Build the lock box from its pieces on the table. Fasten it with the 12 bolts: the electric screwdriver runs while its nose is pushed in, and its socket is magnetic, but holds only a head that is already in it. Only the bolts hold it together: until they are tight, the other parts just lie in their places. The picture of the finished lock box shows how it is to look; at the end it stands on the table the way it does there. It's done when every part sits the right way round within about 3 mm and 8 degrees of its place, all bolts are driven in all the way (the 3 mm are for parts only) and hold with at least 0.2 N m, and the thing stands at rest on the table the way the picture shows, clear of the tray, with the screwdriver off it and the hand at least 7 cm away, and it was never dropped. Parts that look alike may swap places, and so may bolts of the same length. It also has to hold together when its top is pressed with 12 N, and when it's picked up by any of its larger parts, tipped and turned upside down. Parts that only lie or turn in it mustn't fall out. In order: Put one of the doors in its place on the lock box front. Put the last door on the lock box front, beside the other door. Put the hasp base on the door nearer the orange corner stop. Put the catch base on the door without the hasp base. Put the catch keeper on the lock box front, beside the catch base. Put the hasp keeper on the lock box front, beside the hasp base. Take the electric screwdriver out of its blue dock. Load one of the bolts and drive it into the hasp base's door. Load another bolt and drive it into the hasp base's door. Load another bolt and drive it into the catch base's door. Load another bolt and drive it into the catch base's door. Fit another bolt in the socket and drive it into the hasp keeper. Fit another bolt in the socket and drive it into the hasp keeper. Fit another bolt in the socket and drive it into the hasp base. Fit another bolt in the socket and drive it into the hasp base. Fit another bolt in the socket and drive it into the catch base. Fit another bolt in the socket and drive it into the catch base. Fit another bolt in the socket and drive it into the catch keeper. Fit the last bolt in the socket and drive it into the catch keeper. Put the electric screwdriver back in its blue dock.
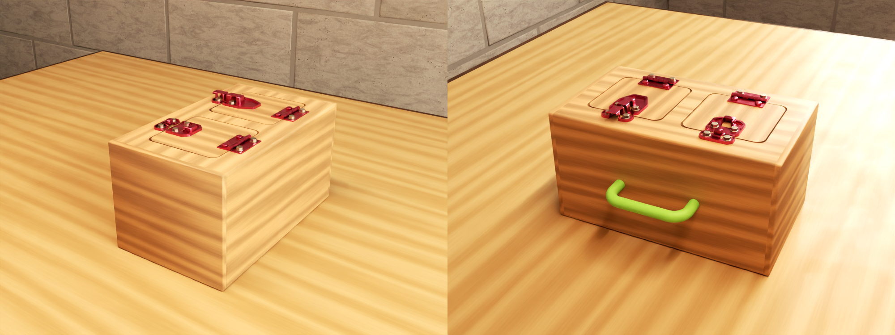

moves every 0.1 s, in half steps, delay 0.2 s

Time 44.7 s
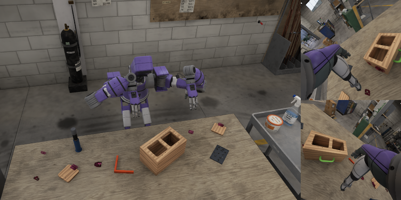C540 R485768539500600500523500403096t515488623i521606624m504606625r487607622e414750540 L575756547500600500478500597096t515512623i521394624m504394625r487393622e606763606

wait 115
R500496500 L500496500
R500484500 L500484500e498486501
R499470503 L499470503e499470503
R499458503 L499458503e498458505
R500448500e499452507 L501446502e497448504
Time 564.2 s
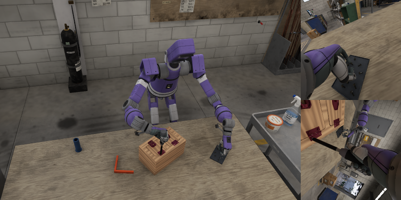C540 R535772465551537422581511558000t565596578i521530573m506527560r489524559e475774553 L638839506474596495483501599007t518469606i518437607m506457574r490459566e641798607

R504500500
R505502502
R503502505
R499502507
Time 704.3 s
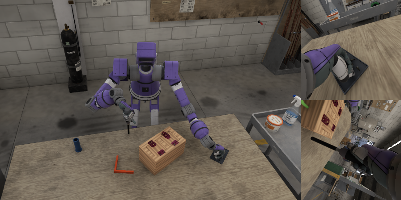C540 R471753490484533407599506485000t565596578i521530573m506527561r489524559e406780564 L638848500515596477414502450000t518460605i519446607m506456567r490459559e582796569

Lm500499498r499499499
hold
Lr500499499
hold
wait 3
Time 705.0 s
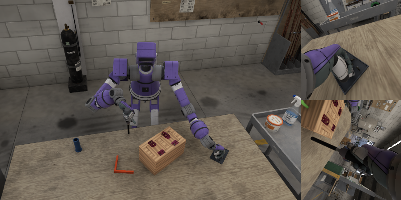C540 R471753490484533407599506485000t565596578i521530573m506527561r489525559e406780564 L638848500515596477414502450000t518460605i519446607m506455564r490457557e582796569

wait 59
L500500500
L500496500
L502486499
L502472499500502500500t500498499
L499454498500506500500i500503499
L497438499500512500500
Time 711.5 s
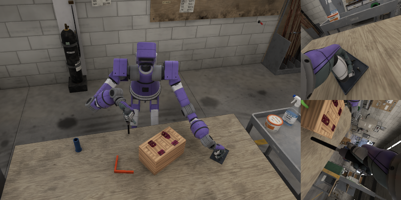C540 R471753490484533407599507485000t565596578i521530573m506527561r489525559e406780564 L638845500515596477413502450000t518460605i519446607m506455564r490457557e583796570

L496422500498516501500
L494410501500520500500t500497499
L491400500500524500500
L489398501501526502500
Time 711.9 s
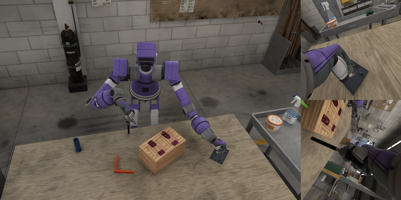C540 R471753490484533407599506485000t565596578i521530573m506527561r489524559e406780564 L637829500512596475408502461000t518460605i519446607m506455564r490457557e586797574

L487400501501526502500e529482506
L483404501500526500500
L472418502500526500500
L457438502500526500500
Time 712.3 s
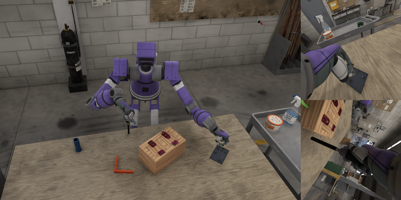C540 R471753490484533407599507485000t565596578i521530573m506527561r489525559e406780564 L634807500507596473402502479000t518460605i519446607m506455564r490457557e592794575

L436456505500526500500t501497499
L419476507503526501500
R499502503502502499500 L407490508503526501500e486518509
R495504504504504500500 L398498508500526500500
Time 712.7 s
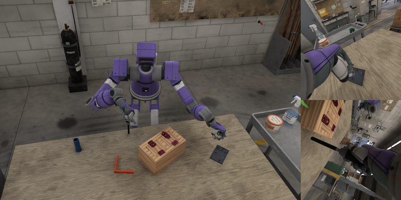C540 R471753490484533407599507485000t565596578i521530573m506527561r489525559e406780564 L621797501502596472400502498000t518460605i519446607m506455564r490457557e592795576

R488512508508508498500 L398502508500526500500e444538498
R484522512514514496500 L397502506501526502500e397552482
R478534515518520496500 L396502509501526502500e379548481
R474544516522524494500 L393502508500526500500e384538488
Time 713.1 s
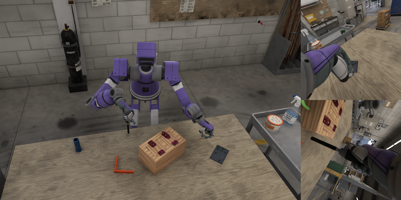C540 R469757492479539410598506479000t565596578i521530573m506527561r489524559e406781565 L599796503497596472402502518000t518460606i519446607m506455564r490457557e580802576

R473550517523526492500 L398500508500524500500i501503498e401526495
R474554519524528491500 L397500511502524499500e410518500
R472556520524528489500 L397498511502526499500e418514505
R471558518524528489500 L396500509500526500500e427510510
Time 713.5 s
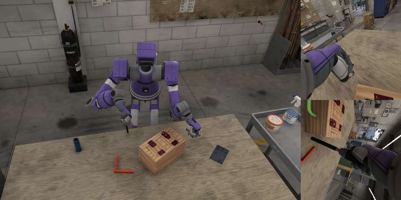C540 R462768496465553423592506462000t565596578i521530573m506527561r489525559e406784567 L576796505492596473407502536000t518460606i519446607m506455564r490457557e557809575

R471554518521528488500 L398500508500526500500
R471554518522528485500 L398500508501526502500e444504513
R468556517522528485500 L398502508501526502500
R467554515519528484500 L398500508500526500500
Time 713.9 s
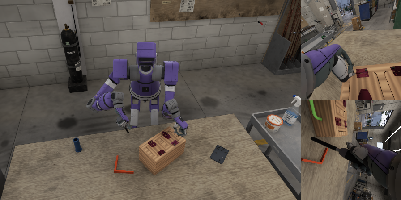C540 R455781501457568441583505444000t565596578i521530573m506527561r489525559e406789572 L553796507487596476416502554000t518460606i519446607m506455564r490457557e543811577

R470554516518528483500 L398500508500526500500
R470556516518526483500 L398502508500526500500e468500506
R468556517516526482500 L398502508500526500500
R468556517516528482500 L397500506501526502500e478494499
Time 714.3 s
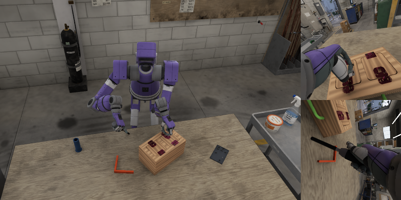C540 R448794505456581461571504429000t565596578i521530573m506527561r489525559e405794578 L530796508483596478428503569000t518460606i519446607m506455564r490457557e534811579

R468554517515528480500 L398498508501526502500e484492494
R468558517512528479500 L398498508501526502500i500503499e483490492
R466560518512528479500 L396500509501528502500e485488487
R466556518510528480500 L399500510498526501500e496486478
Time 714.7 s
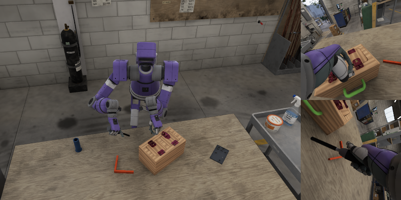C540 R441807509463590479554503416000t565596578i521530573m506527561r489525559e404798588 L508796510479596483443502582000t518460606i519446607m506455564r490457557e530809579

R467558520510528478500 L403506510498526501500t500496498e511486471
R466556518509526476500 L413514507501526502500i501503498e520484467
R468556517507526477500 L427530505501526502500e529488473
R471562518506528475500 L444550502501526502500e541498483
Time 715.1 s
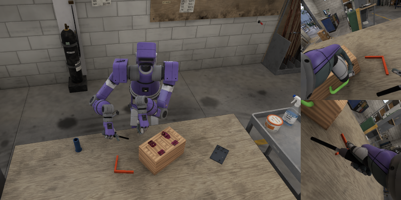C540 R434820513475597492537502407000t565596578i521530573m506527561r489525559e403803598 L486798512476596487460503592000t518460606i519446607m506455564r490457557e531806573

R476562515504528476500 L463570502501526502500e558504491
R483564510502528477500 L478588501501526502500e567512502
R487562506501526478500 L488600499499526503500
R491560504501524479500 L493602499499526503500
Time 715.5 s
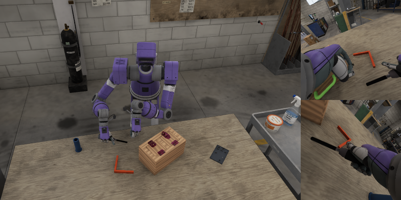C540 R430835517493600499516501401000t565596578i521530573m506527561r489525559e407807609 L476812513475596492479503598000t518460606i519446607m506455564r490457557e541807571

R493554503501520482500 L493600499501526502500e541518527
R496544502499516487500 L492598497500524500500
R498534501498510492500 L494592496498522501500
R500522500 L496574497499516503500
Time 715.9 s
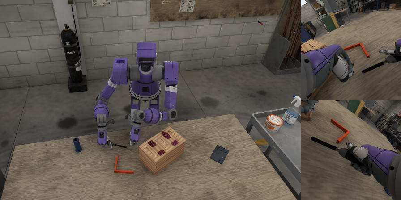C540 R429847517507600500501500400000t565596578i521530573m506527561r489525559e412811614 L474834513474596497498502600000t518460606i519446607m506455564r490457557e549811576

R500514500 L498558501501512502500
R500508500 L500538500
R500502500 L502522499498502501500
L502512499
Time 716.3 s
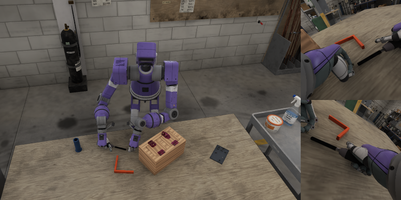C540 R429850517508600500499500400000t565596578i521529573m506527561r489525560e414812615 L473847513473596500507502600000t518460606i519446607m506455564r490457557e551812579

L502506499
hold
hold
hold
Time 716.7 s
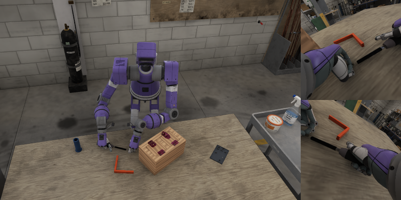C540 R429851517509600500499500400000t565596578i521529573m506527561r489525560e414812615 L473849513473596499507503600000t518460606i519446607m506455564r490457557e552812580

hold
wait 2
L500502500
hold
L500504500
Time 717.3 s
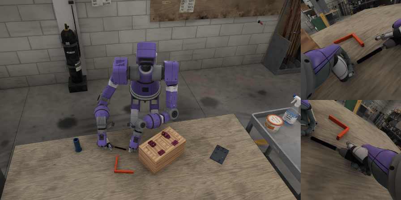C540 R429851517509600500499500400000t565596578i521529573m506527561r489525560e414812615 L473849513473596499507503600000t518460606i519446607m506455564r490457557e552812580

hold
hold
hold
hold
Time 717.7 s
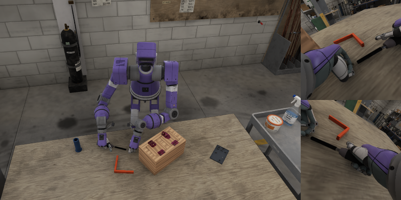C540 R429851517509600500499500400000t565596578i521529573m506527561r489525560e414812615 L473849513473596499507503600000t518460605i519446607m506455564r490457557e552812580

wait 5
Le473516532
hold
hold
hold
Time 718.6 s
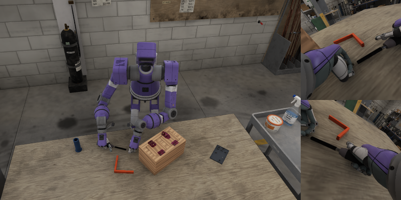C540 R429851517509600500499500400000t565596578i521529573m506527561r489525560e414812615 L473849513472596499507503600000t518460605i519446607m506455564r490457557e548814584

hold
hold
hold
Lt501496499
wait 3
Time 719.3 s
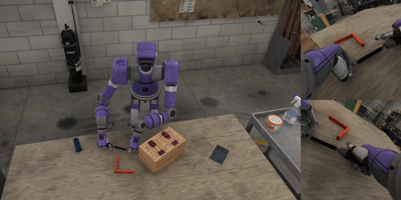C540 R429851517509600500499500400000t565596578i521529573m506527561r489525560e414812615 L473849513473596499507503600000t518459606i519446607m506455564r490457557e548814584

Lt501497498
hold
hold
hold
hold
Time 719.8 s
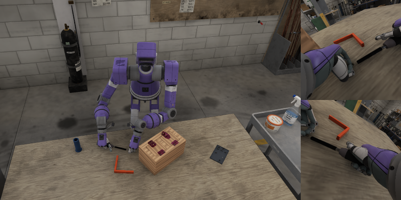C540 R429851517509600500499500400000t565596578i521529573m506527561r489525560e414812615 L473849513473596499507503600000t518460605i519446607m506455564r490457557e548814584

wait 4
Li500503499
R502500499i500502498m500502500r500502500 Lt500498499i500502499
R506500499i501502497m500503499 Lt500501500i501500500
R509500500i501501496m499503498r500503498 Li500499500
R509498500i501501495r500503498
R509498500500502500500i500499493m499503496r500502493 Lt500501500
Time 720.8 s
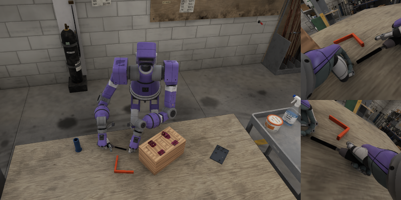C540 R429851517508600500499500400000t565596578i521531574m506527563r489525562e414812615 L473849513473596499507503600000t518460605i520446607m506455564r490457557e548814584

R510498498r500502491
R508500498r500502491 Li500499500
Lt500501501
R504500500
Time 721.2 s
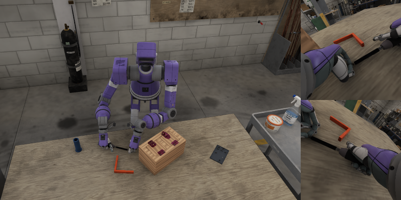C540 R431851517509600499498500400000t565596578i521530573m505527561r489525559e415813615 L473849513473596499507503600000t518460605i519445607m506455564r490457557e548814584

R506498499 Lt499503502i500499501m500501503r500501502
R508498498 Lt499498502i500504501m500501511r500503509
R507500497
R508500498 Lt499497501i499499500
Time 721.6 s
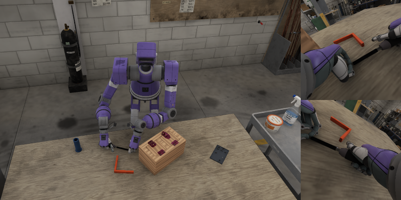C540 R432851517509600499498500400000t565596578i521530572m506527561r489525559e416813615 L473849513473596499507503600000t518460605i519444607m506456565r490458558e548814584

R510500502 Lt501498498i501503497m500500501
R512500501 Lm500500498r500499499
R514500498 Lt502498498i501506497
R514500498 Lt501497499m500500498r500499498
